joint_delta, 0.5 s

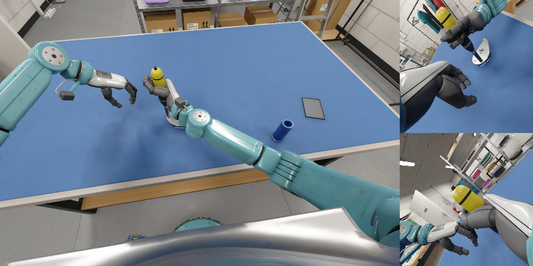R joints 41 8 -55 85 128 15 -8, 573 120 945, 24 97 9, 97 -24 1, 0, tips 36 66 101, 20 36 70, 5 36 69. L joints 67 36 -51 73 86 -72 -47, 590 201 864, 0 -1 -100, -35 94 -1, 30, tips 15 -25 125, 21 -69 125, 4 -70 125. Torso joints 256. Base. Head -8 58. Camera 156 -10 1296, 52 -7 -85, -14 -99 0

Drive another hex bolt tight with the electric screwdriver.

R536526465539560546488500t498505496i501510484m501510488 L500501500503500500502501t500500500 B500500500
